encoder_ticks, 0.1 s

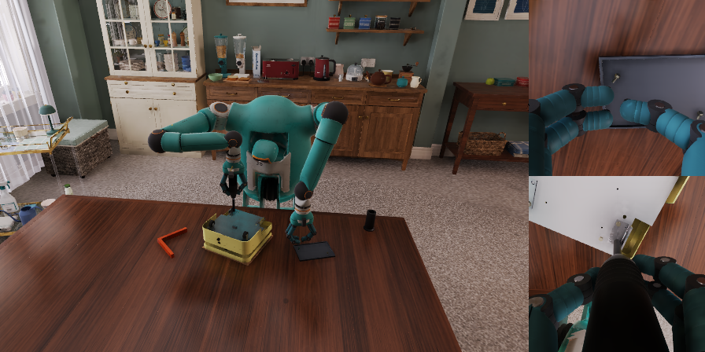R joints 76 56 -63 137 -93 95 1, 280 -134 187, -1 -3 -100, 9 -100 2, 21, tips 0 -19 146, 12 21 146, -12 17 146. L joints 119 30 -147 103 -58 22 162, 414 155 48, 0 0 -100, -22 98 0, 5, tips 0 11 129, 12 -11 131, -12 -11 131. Torso joints 486. Base. Camera 1551 108 922, -89 -8 -46, -9 100 1
2911,2684,1328,3612,989,3131,2063,21,0,-19,146,12,21,146,-12,17,146,3400,2392,378,3224,1390,2297,3889,5,0,11,129,12,-11,131,-12,-11,131,486,0,0,2048

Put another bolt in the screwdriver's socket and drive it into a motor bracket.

2904,2684,1323,3612,983,3129,2064,6,0,11,130,12,-8,131,-12,-3,138,3401,2393,378,3224,1390,2297,3890,5,0,11,129,12,-11,131,-12,-10,131,486,0,0,2048
